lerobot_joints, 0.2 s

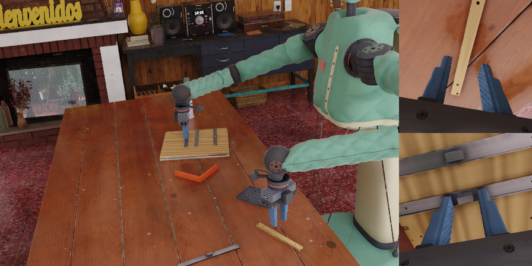R joints 54 47 -60 104 67 -98 -118, 751 -256 800, -1 0 -100, 21 98 0, 31. L joints 73 87 -88 113 -97 76 -35, 590 592 830, 0 0 -100, -89 -46 0, 34. Torso joints 631. Camera 1000 1741 1659, -14 -91 -39, -98 19 -8
{"right_j1.pos": 53.6, "right_j2.pos": 46.6, "right_j3.pos": -59.7, "right_j4.pos": 104.4, "right_j5.pos": 67.3, "right_j6.pos": -97.9, "right_j7.pos": -118.5, "right_grip.pos": 28, "left_j1.pos": 73.5, "left_j2.pos": 86.8, "left_j3.pos": -88.3, "left_j4.pos": 113.4, "left_j5.pos": -97.2, "left_j6.pos": 76.3, "left_j7.pos": -34.9, "left_grip.pos": 31, "t1.pos": 630.7}

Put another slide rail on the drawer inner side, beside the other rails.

{"right_j1.pos": 53.5, "right_j2.pos": 46.8, "right_j3.pos": -59.8, "right_j4.pos": 104.8, "right_j5.pos": 67.0, "right_j6.pos": -97.5, "right_j7.pos": -118.8, "right_grip.pos": 28, "left_j1.pos": 73.5, "left_j2.pos": 86.8, "left_j3.pos": -88.3, "left_j4.pos": 113.4, "left_j5.pos": -97.2, "left_j6.pos": 76.3, "left_j7.pos": -34.9, "left_grip.pos": 31, "t1.pos": 630.8}
